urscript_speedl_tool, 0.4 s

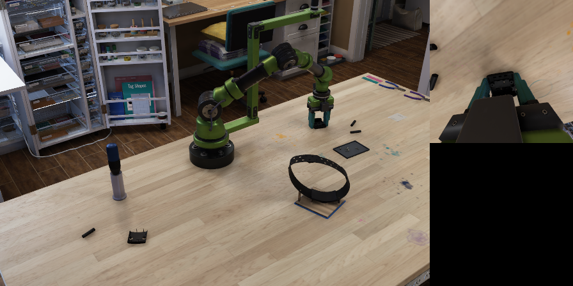R 402 983 1771, 0 100 1, -97 0 -25, 54. Camera 1757, -1 52 86, 100 3 0

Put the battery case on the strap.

speedl(in_tool([0.001, -0.002, -0.034, 0.00, 0.00, 0.00]), a=5)
rq_move(124)
